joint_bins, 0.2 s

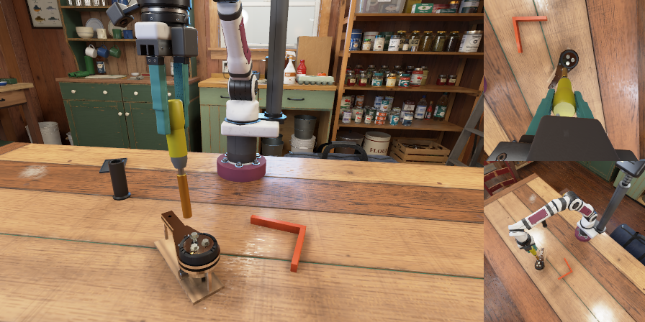R joints 7 31 65 -31 101 -107, 462 -55 288, 1 -1 -100, 94 -34 1, 34. Camera 861 99 395, -92 -10 -38, -12 99 1

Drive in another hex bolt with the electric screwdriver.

146 109 155 132 118 133 78
